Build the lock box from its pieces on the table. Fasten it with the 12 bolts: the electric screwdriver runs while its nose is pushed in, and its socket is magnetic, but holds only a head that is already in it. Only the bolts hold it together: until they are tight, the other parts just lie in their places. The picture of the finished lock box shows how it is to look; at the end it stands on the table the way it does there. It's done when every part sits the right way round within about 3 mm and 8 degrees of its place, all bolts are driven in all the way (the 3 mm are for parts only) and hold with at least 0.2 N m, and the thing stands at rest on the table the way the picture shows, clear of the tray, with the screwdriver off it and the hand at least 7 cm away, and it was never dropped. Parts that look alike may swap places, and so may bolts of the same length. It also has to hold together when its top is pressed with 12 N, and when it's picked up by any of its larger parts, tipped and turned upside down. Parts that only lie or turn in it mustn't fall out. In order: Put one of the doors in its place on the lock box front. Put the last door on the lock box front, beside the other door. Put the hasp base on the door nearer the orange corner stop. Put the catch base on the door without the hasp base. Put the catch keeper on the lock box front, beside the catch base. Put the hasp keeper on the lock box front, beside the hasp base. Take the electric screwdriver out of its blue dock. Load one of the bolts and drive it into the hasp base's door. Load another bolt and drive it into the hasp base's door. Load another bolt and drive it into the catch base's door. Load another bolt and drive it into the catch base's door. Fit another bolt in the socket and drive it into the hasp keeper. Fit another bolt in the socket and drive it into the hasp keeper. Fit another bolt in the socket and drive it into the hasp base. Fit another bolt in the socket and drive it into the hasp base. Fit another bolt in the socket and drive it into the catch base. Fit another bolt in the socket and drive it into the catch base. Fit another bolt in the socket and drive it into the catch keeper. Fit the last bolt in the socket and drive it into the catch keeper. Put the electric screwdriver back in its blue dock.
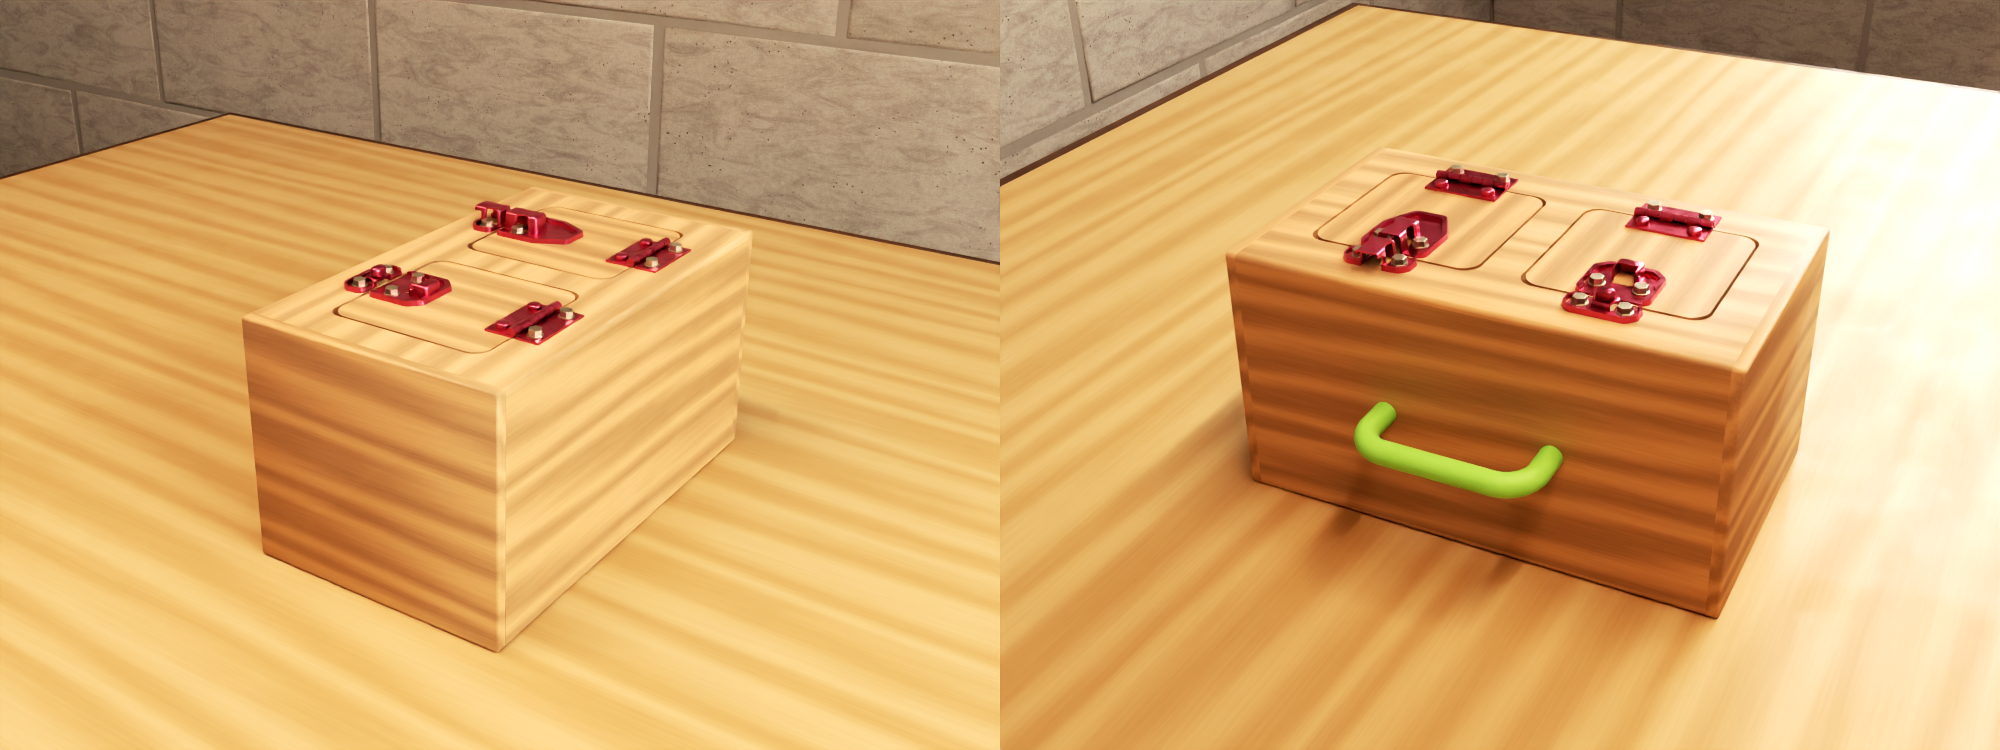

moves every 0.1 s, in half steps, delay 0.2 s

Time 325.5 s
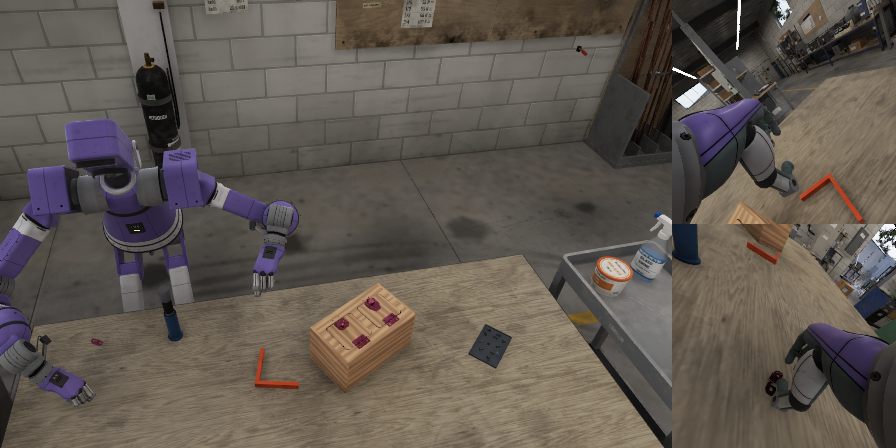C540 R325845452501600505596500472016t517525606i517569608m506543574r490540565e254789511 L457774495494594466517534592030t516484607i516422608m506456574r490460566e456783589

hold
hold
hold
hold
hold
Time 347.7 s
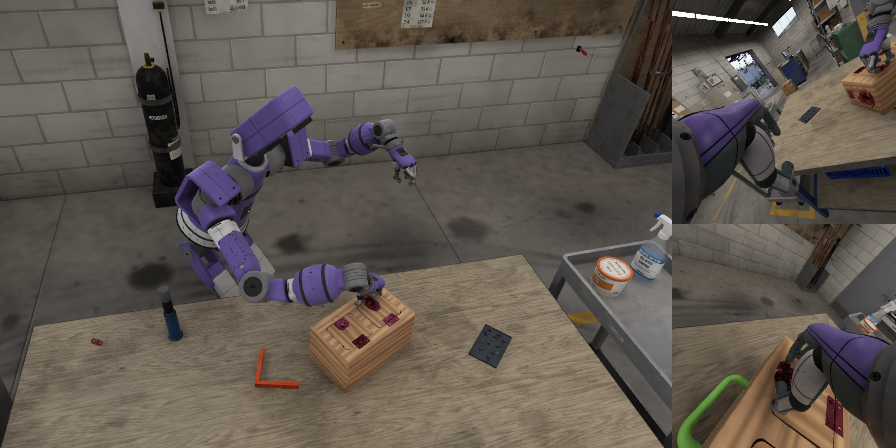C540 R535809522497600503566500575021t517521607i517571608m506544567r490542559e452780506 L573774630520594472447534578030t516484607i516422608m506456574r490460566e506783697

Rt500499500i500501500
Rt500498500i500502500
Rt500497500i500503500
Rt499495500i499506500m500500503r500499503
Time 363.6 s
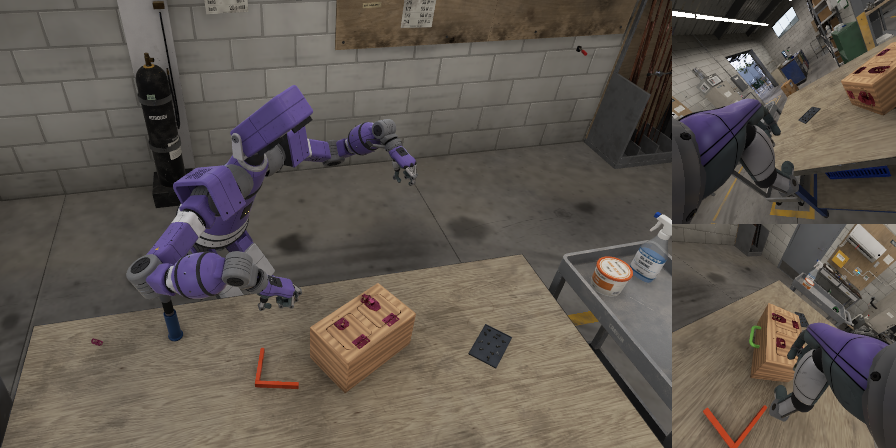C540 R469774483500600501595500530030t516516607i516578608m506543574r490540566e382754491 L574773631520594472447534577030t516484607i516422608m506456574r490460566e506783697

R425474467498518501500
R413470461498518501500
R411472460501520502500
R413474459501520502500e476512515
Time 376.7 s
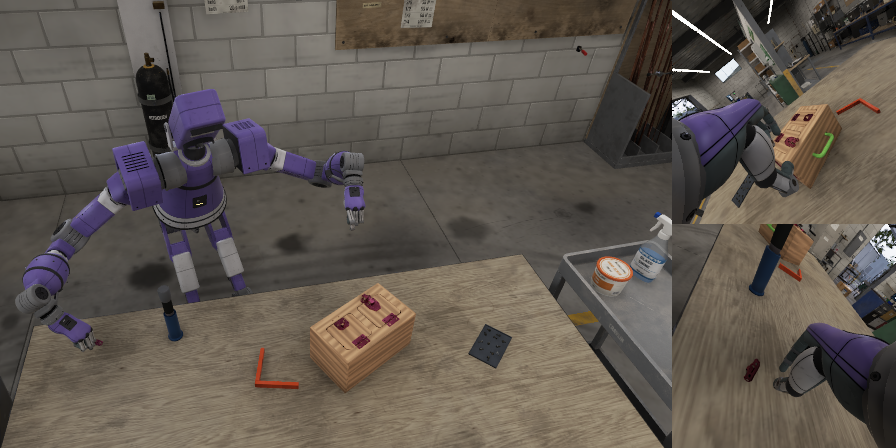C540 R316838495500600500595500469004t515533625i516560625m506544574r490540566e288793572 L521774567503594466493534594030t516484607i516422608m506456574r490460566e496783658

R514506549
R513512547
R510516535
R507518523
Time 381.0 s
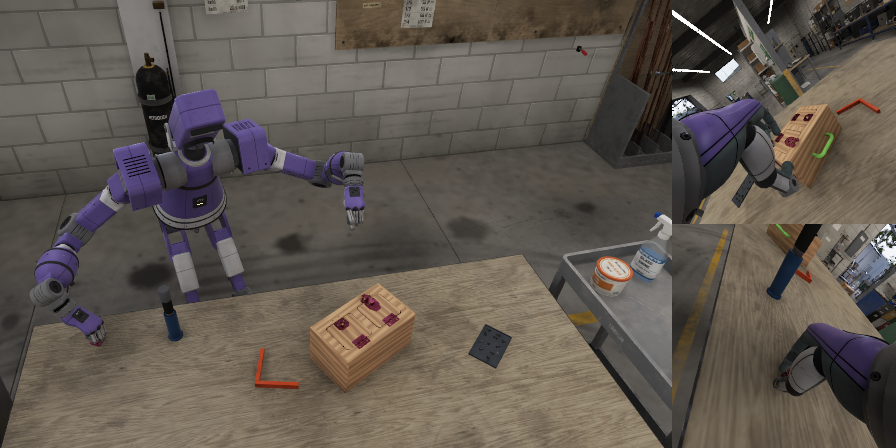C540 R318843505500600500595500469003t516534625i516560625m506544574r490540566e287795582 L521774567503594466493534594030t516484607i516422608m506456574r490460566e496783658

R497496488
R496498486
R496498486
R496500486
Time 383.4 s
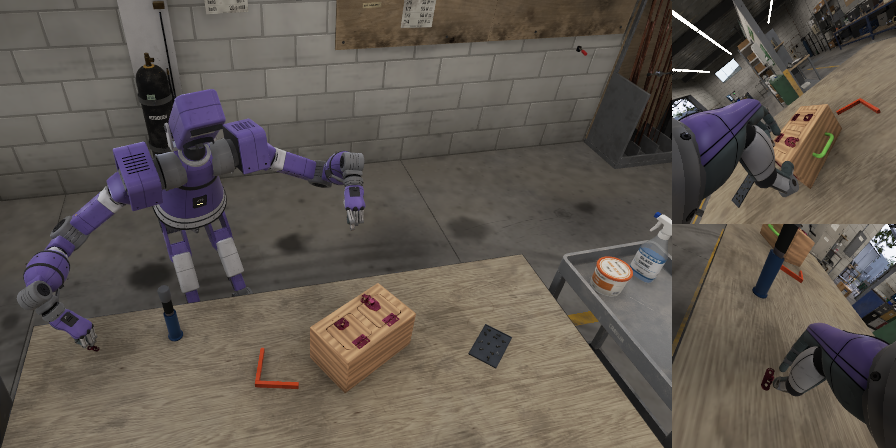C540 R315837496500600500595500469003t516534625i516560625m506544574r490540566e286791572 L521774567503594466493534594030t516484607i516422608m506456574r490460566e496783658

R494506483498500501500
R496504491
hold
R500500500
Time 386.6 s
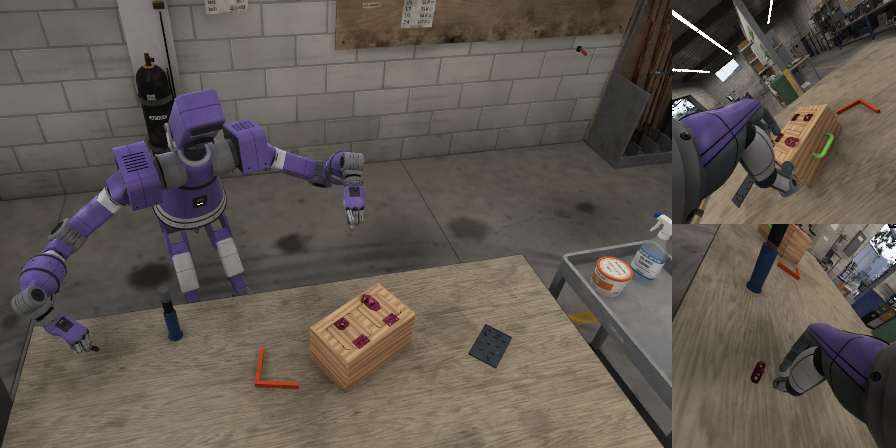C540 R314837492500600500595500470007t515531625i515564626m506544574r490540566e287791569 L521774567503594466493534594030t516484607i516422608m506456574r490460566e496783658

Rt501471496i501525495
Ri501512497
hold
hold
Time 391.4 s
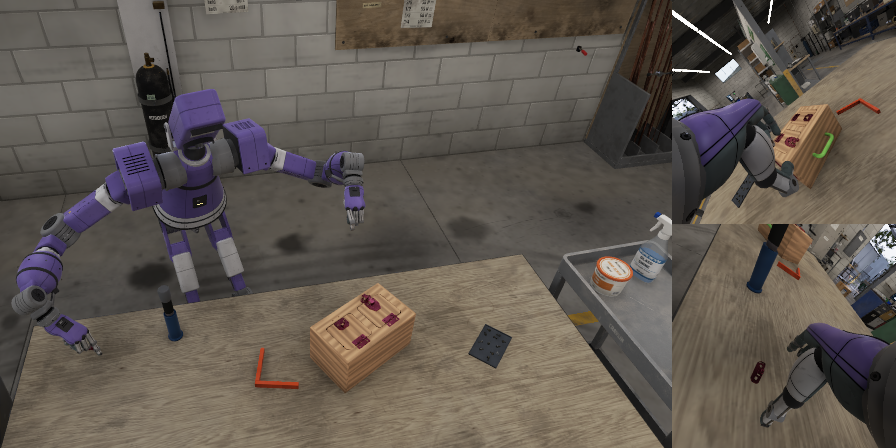C540 R314837492499600500595500470072t516488623i515606624m506544574r490540566e281781568 L521774567503594466493534594030t516484607i516422608m506456574r490460566e496783658

Re480442485
Re484446485
hold
hold
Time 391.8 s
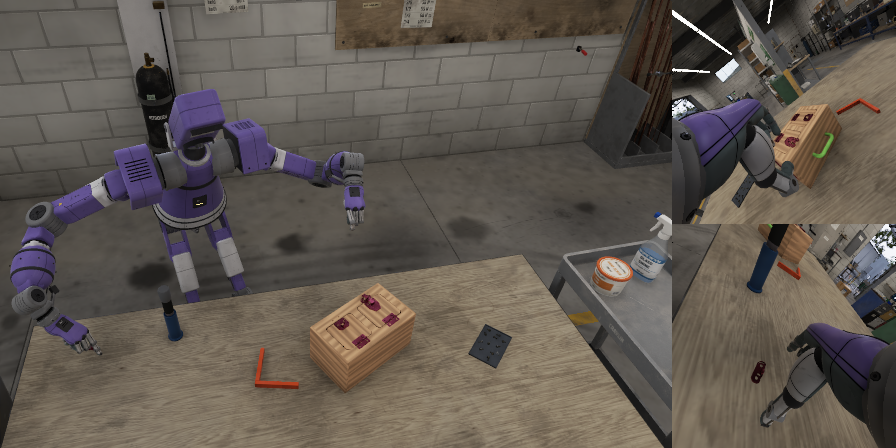C540 R314837492499600500595500469072t516488623i515606624m506544574r490540566e277768565 L521774567503594466492534594030t516484607i516422608m506456574r490460566e496783658

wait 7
Rt500509501i500496501
R498496501500504500500t500515502i500491502
R496490500500510500500t500515499i500488502
R494484501500516500500t500513492i500486496e492494517
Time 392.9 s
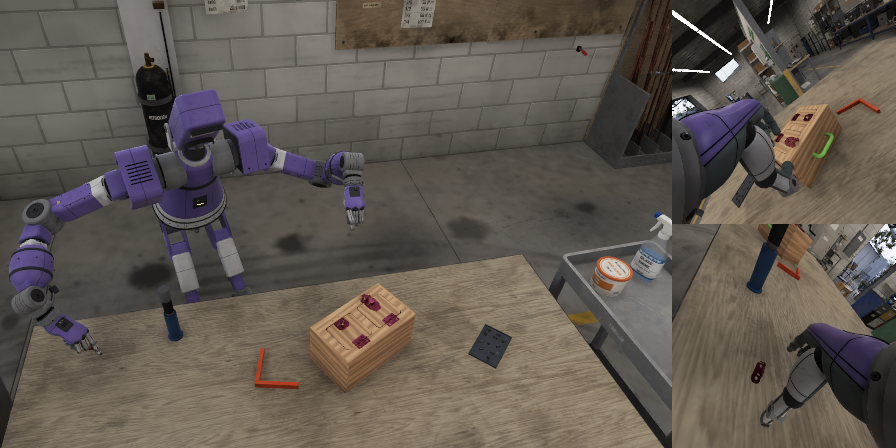C540 R314837492500600500595500469066t516493624i515603624m506544574r490540566e276767565 L521774567503594466493534594030t516484607i516422608m506456574r490460566e496783658

R493478499500524500500t500512485i500488493
R491472500502532499500t500510485i500489487
R487466500502534499500t500505491i500493489
R487462500500536500500t500503495
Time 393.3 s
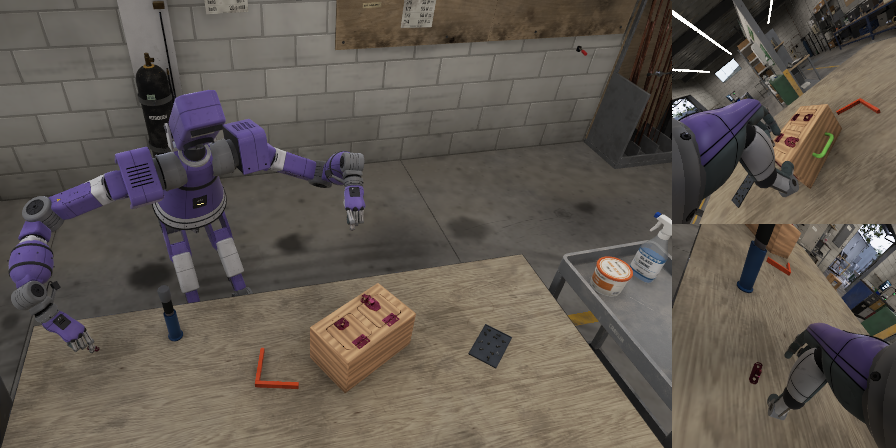C540 R312833492500600500589500455038t516511614i515586620m506544574r490540566e274767570 L521774567503594466493534594030t516484607i516422608m506456574r490460566e496783658

R487464500500536500500t499500500i500499499
R487464500500538500500t500507499i500494500m500500498r500500499
R487464500500538500500t501512497i502488497m500500497r500500497e493488528
R487464500499538498500t501514496i502485496m500500497
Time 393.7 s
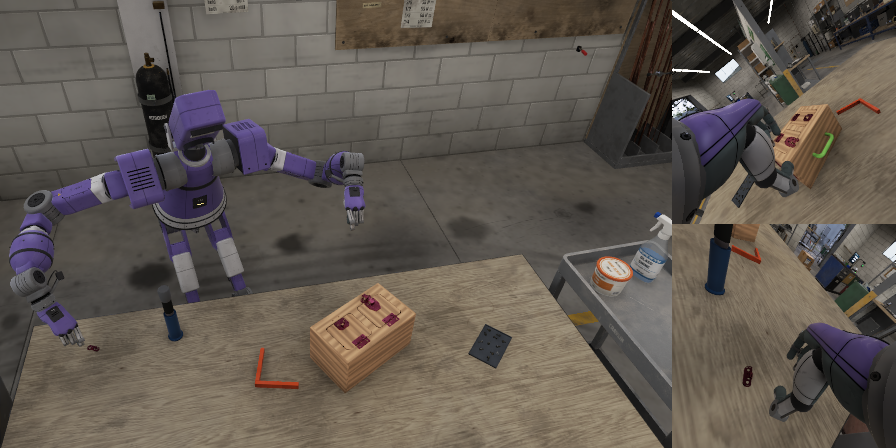C540 R309825492500600500574500433031t515515608i515580612m506544574r490540566e273766578 L521774567503594466493534594030t516484607i516422608m506456574r490460566e496783658

R487466501501536497500t500495500i500504497m500499500r500500499
R487464501502538499500m500500503r500500503
R487464500500538500500i499510499r500500503
R487464500500538500500
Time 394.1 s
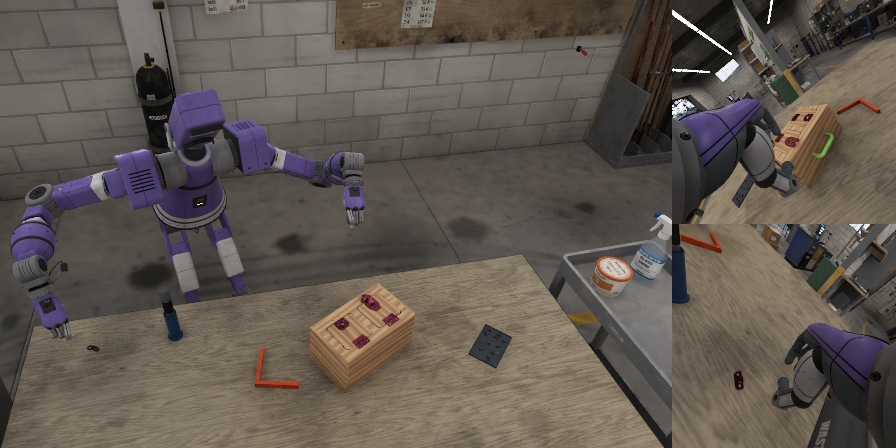C540 R306818492501600501552500415019t516523606i517572609m506543572r490540563e272764583 L521774567503594466493534594030t516484607i516422608m506456574r490460566e496783658

R487462500502538499500
R486464498502538499500
R486466498500538500500
R487464500500536500500
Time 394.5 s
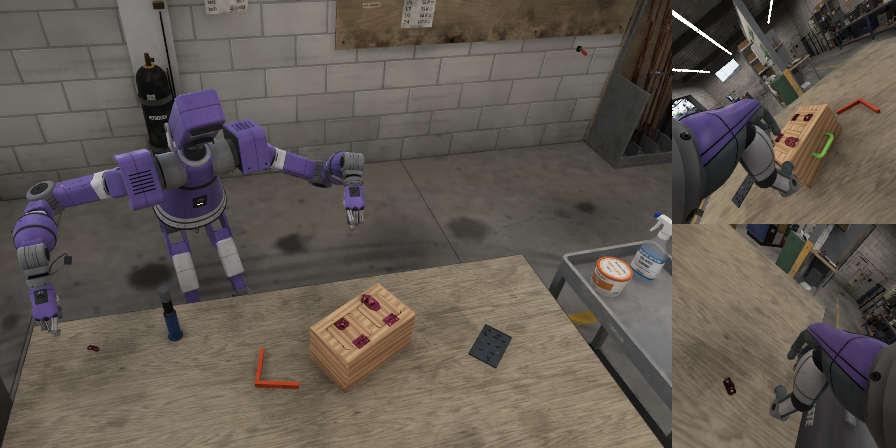C540 R303809492501600501526500403030t516516607i516578608m506544574r490540566e271764585 L521774567503594466493534594030t516484607i516422608m506456574r490460566e496783658

R486464502500536500500e497492499
R485468500500538500500
R482472499500538500500
R477476498500536500500
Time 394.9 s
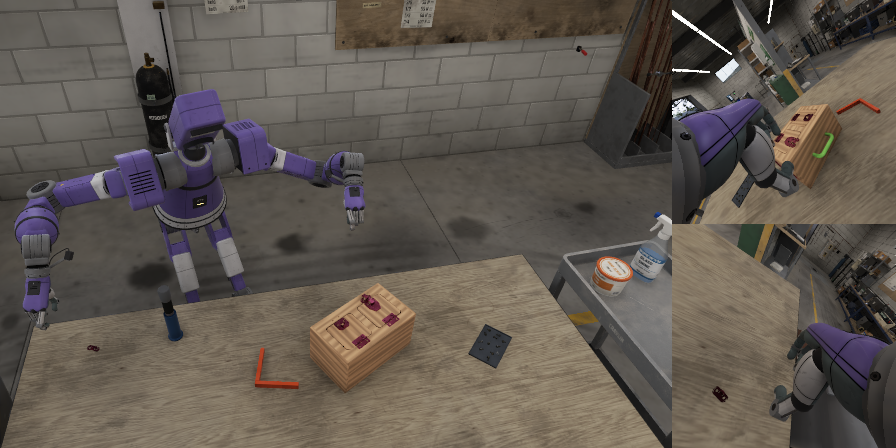C540 R300802492502600500498500400030t516516607i516578608m506544574r490540566e271763585 L521774567503594466493534594030t516484607i516422608m506456574r490460566e497784658

R471484500500536500500
R470492501500538500500
R465496501500538500500
R462500500500538500500
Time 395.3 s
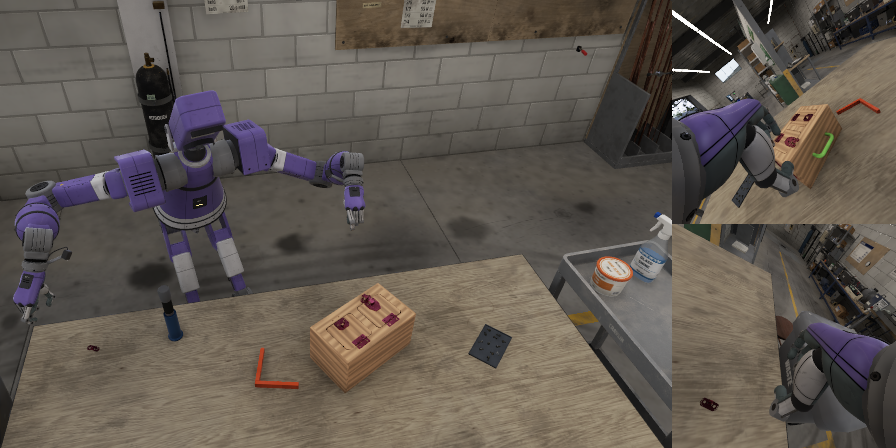C540 R295797492502600499470500405030t516516607i516578608m506544574r490540566e271763584 L521774567503594466493534594030t516484607i516422608m506456574r490460566e497784658

R462500500500538500500
R460500499500538500500e500492491
R460502499500536500500
R462502498500536500500
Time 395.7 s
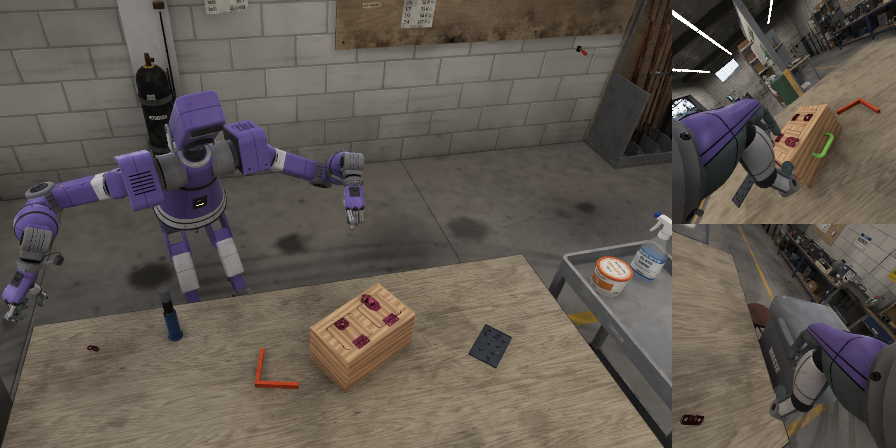C540 R287797492502600498444500417030t516516607i516578608m506544574r490540566e271763582 L521774567503594466493534594030t516484607i516422608m506456574r490460566e496783658

R462502500500538500500
R462500500500538500500
R461500501500538500500
R462500500500538500500
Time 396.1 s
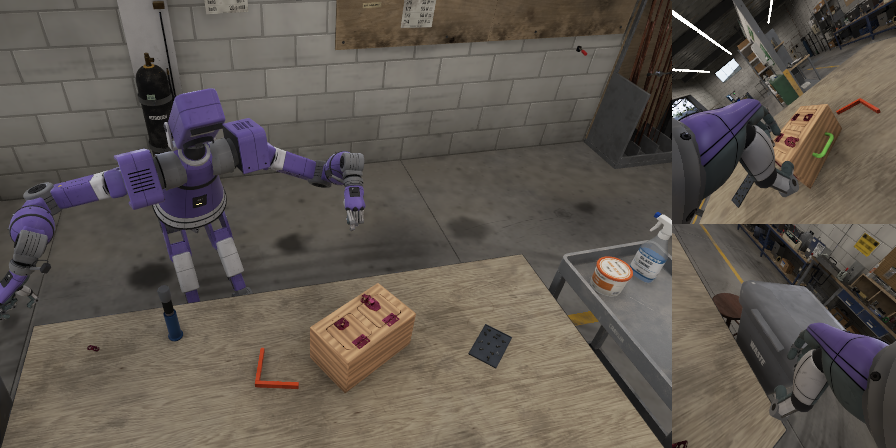C540 R278797492503600498423500436030t516516607i516578608m506544574r490540566e272762579 L522774567503594466492534594030t516484607i516422608m506456574r490460566e496783658

R462502500500536500500e500488480
R462504500500536500500
R462502500500536500500
R462504498498538501500
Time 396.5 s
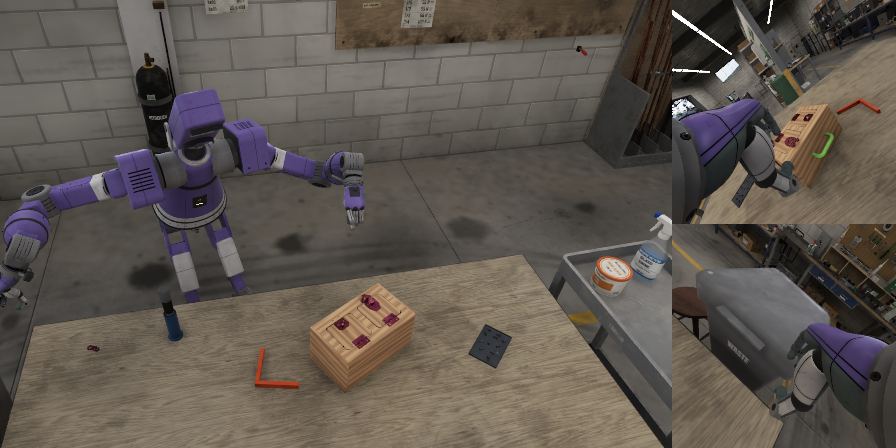C540 R270798492502600497408501460030t516516607i516578608m506544574r490540566e272761575 L521774567503594466492534594030t516484607i516422608m506456574r490460566e497784658

R462506498499538503500
R464506499501538502500
R467506500500534500500
R470504501498530501500
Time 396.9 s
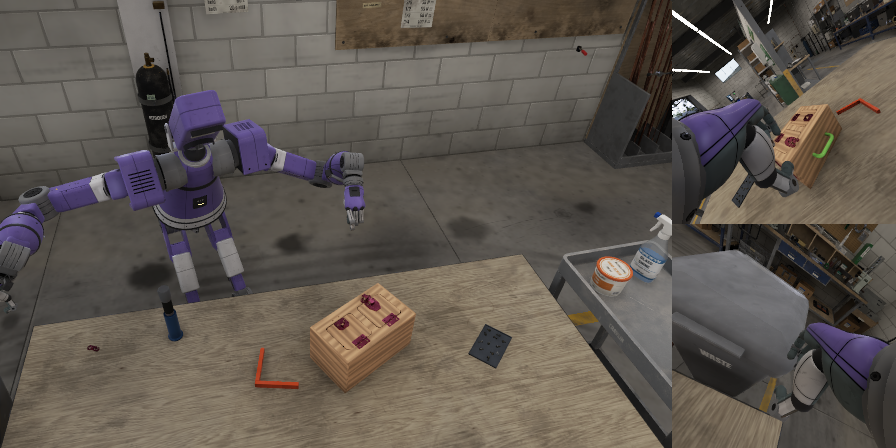C540 R261799491501600496401500488030t516516607i516578608m506544574r490540566e273759570 L521774567503594466493534594030t516484607i516422608m506456574r490460566e497784658

R476504500500524500500
R484502499500516500500
R488502499500510500500
hold
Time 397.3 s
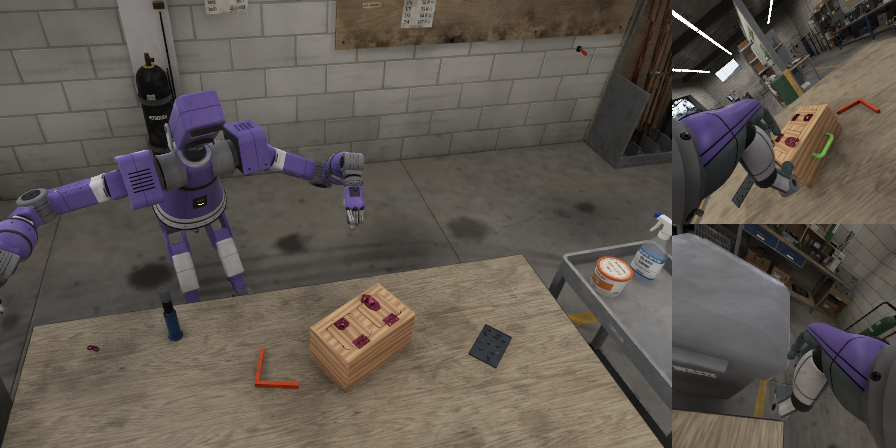C540 R255800491501600495400501508030t516516607i516578608m506544574r490540566e274758567 L521774567503594466493534594030t516484607i516422608m506456574r490460566e497784658

hold
hold
hold
hold
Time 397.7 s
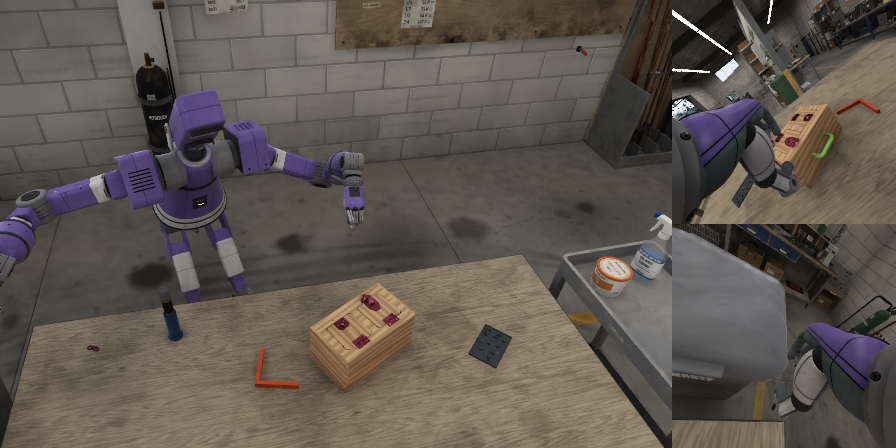C540 R255800491500600495401501511030t516516607i516578608m506544574r490540566e274758566 L521774567503594466493534594030t516484607i516422608m506456574r490460566e497784658

hold
B500502500
B501505500
B503509500
R503498501 B504514500
B505519500
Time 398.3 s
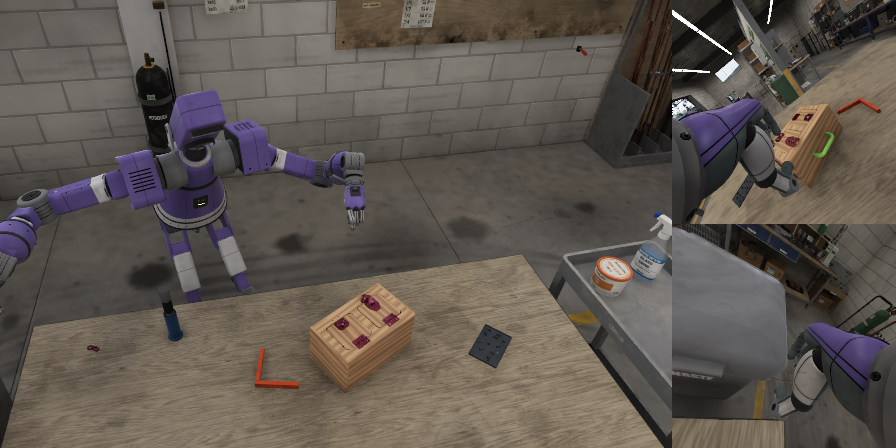C540 R256800492500600495401501511030t516516607i516578608m506544574r490540566e276758567 L523773568504594466493534594030t516484607i516422608m506456574r490460566e498784659

B506523501
B507526501
B508530500
B508532500
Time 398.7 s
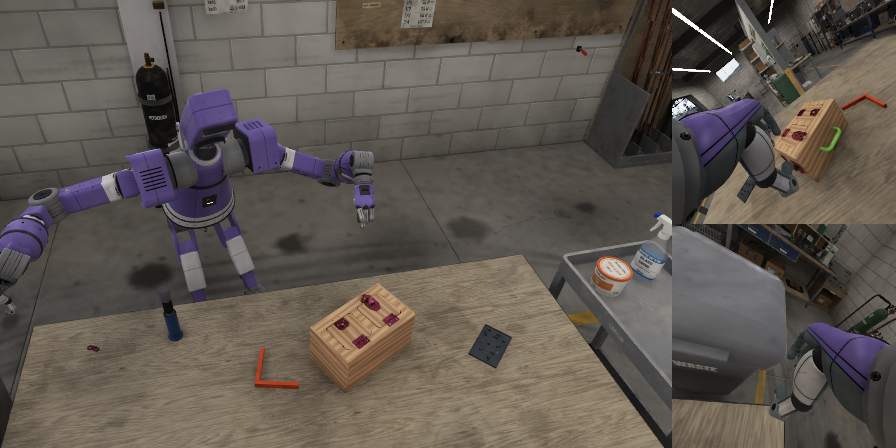C540 R266800494500600495401501511030t516516607i516578608m506544574r490540566e285758569 L533773571504594466492534594030t516484607i516422608m506456574r490460566e508784661

B509534501
B509536501
B510537500
B510537500
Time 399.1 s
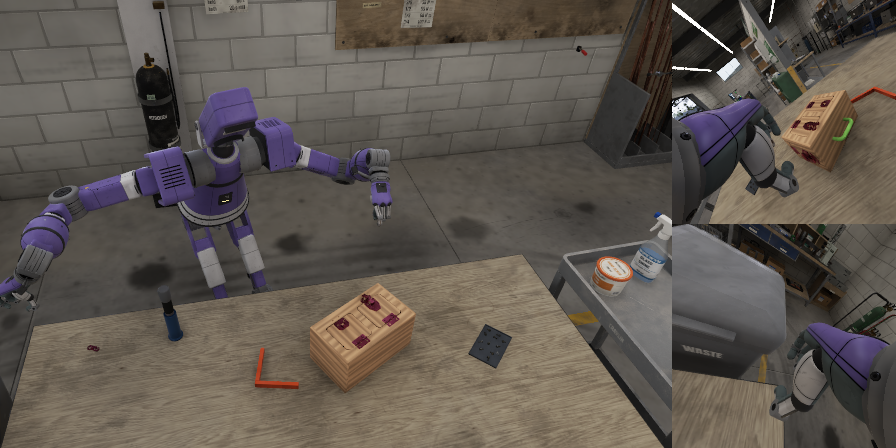C540 R281800498500600495401501511030t516516607i516578608m506544574r490540566e300758573 L548774575504594466492534594030t516484607i516422608m506456574r490460566e523784665

B510537501
B509537501
B509536500
B509534500
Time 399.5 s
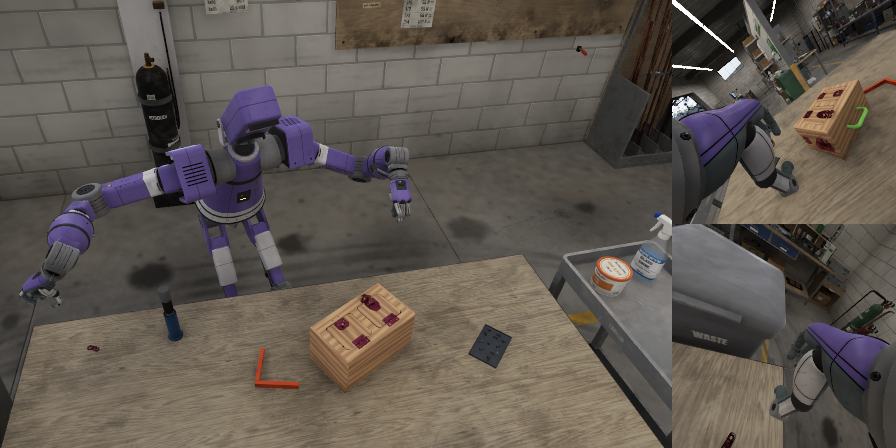C540 R298800502500600495401501511030t516516607i516578608m506544574r490540566e317758577 L564774579504594466492534594030t516484607i516422608m506456574r490460566e539784670

B508531501
B508529501
B507526500
B506522500
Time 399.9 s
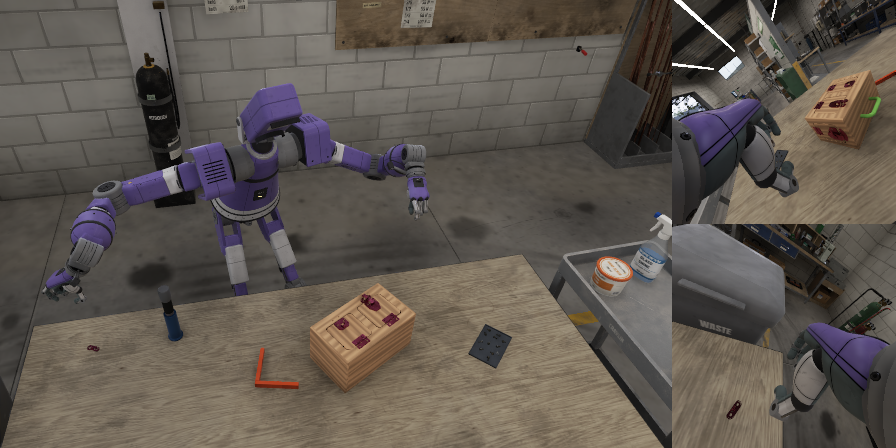C540 R312800506500600495401501510030t516516607i516578608m506544574r490540566e331758581 L578774583504594466492534594030t516484607i516422608m506456574r490460566e553784674

B504518500
B503514500
B502509500
B502504500
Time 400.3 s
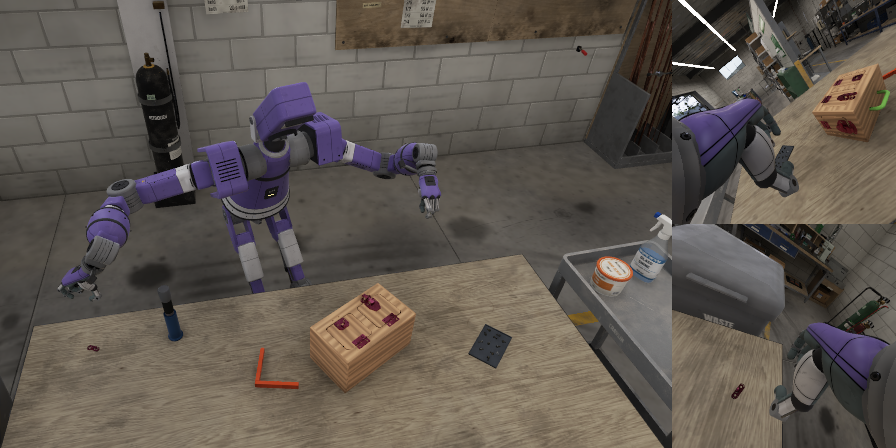C540 R320800508500600495401501511030t516516607i516578608m506544574r490540566e339758583 L587774586504594466492534594030t516484607i516422608m506456574r490460566e561784676

hold
hold
hold
hold
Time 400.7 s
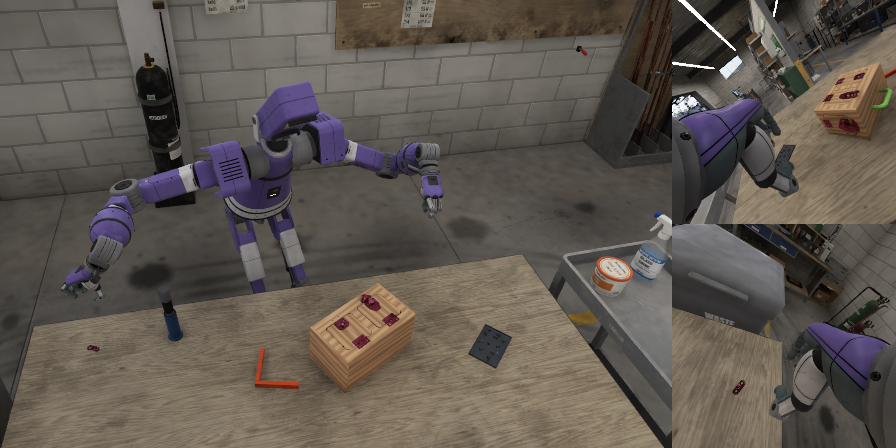C540 R321800508500600495401501511030t516516607i516578608m506544574r490540566e340758583 L587774585504594466492534594030t516484607i516422608m506456574r490460566e562784676

hold
hold
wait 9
Re502508499
Re504520498
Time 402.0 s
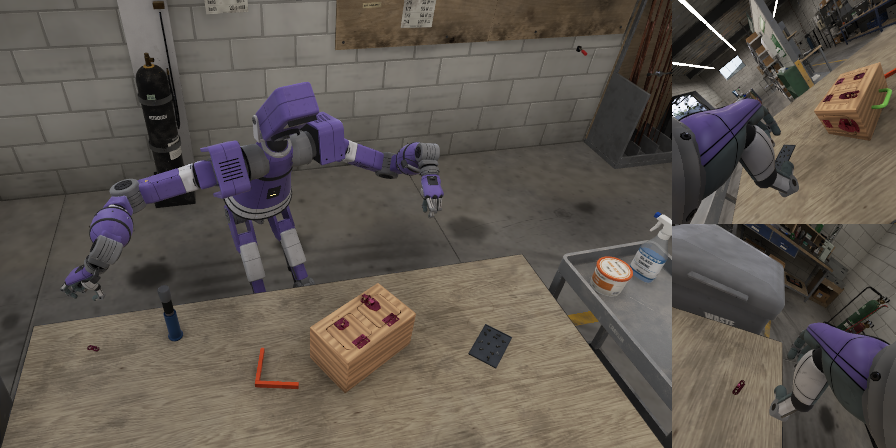C540 R321800508500600495401501511030t516516607i516578608m506544574r490540566e340758583 L588774586504594466492534594030t516484607i516422608m506456574r490460566e562784676

Re505528497
Re509530496
Re509528496
Re511528495
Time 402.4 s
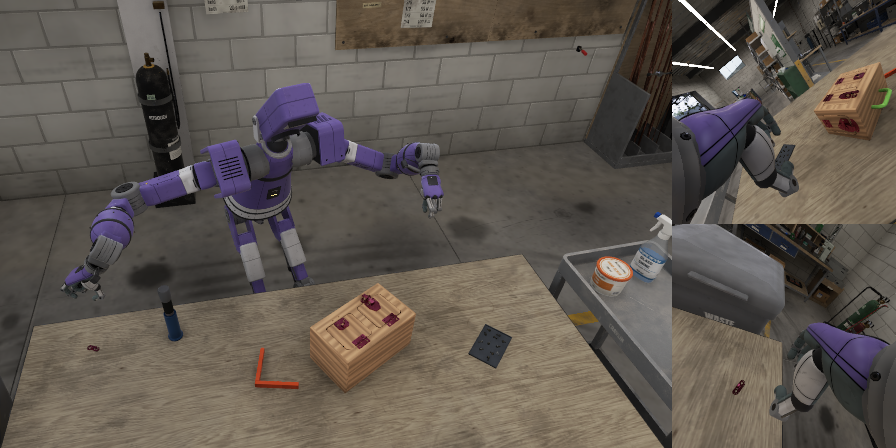C540 R321800508500600495401501511030t516516607i516578608m506544574r490540566e341764583 L588774586504594466492534594030t516484607i516422608m506456574r490460566e562784676

hold
hold
hold
hold
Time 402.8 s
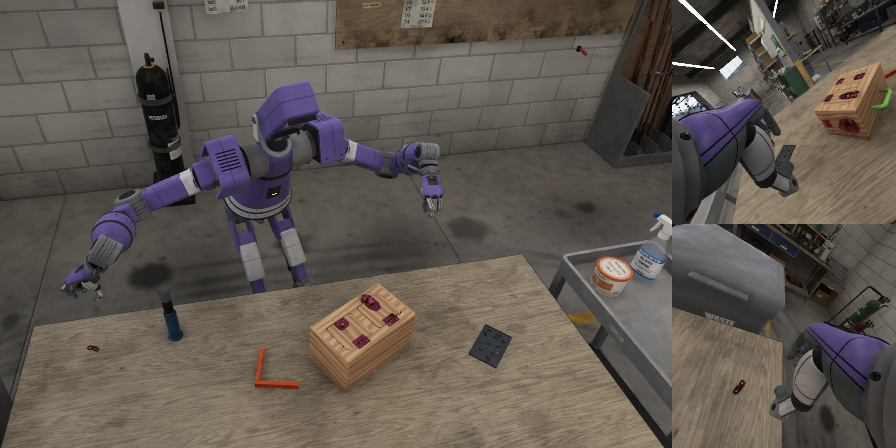C540 R321800508500600495401501510030t516516607i516578608m506544574r490540566e342767582 L588774586504594466492534594030t516484607i516422608m506456574r490460566e562783676

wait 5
R500508500
R500518500
R502536499
R502552499
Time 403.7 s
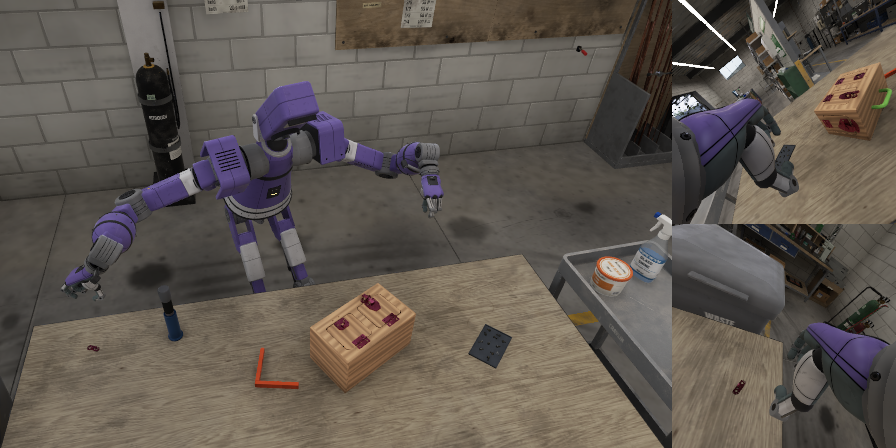C540 R321801508500600495401501511030t516516607i516578608m506544574r490540566e342768582 L588774586504594466492534594030t516484607i516422608m506456574r490460566e562783676

R502568499
R504584498
R504592498
R504592498
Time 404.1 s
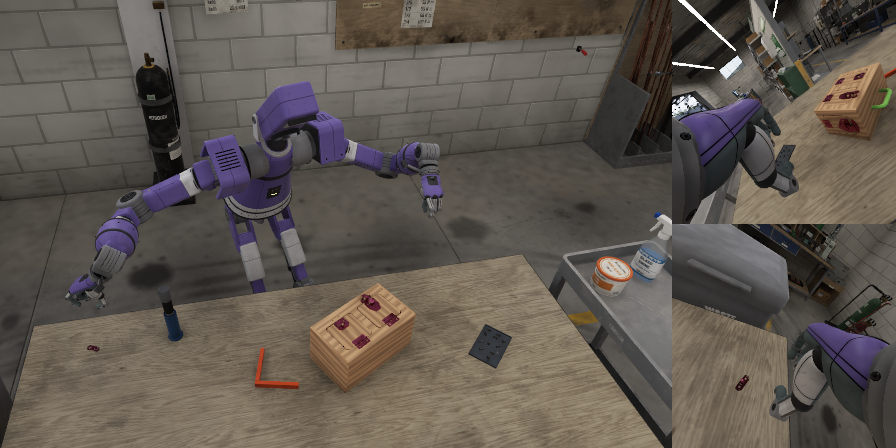C540 R322814508500600496401501511030t516516607i516578608m506544574r490540566e343771583 L588774586504594466492534594030t516484607i516422608m506456574r490460566e562783676

R504578498
R502562499e505510496
R500546500
R500528500
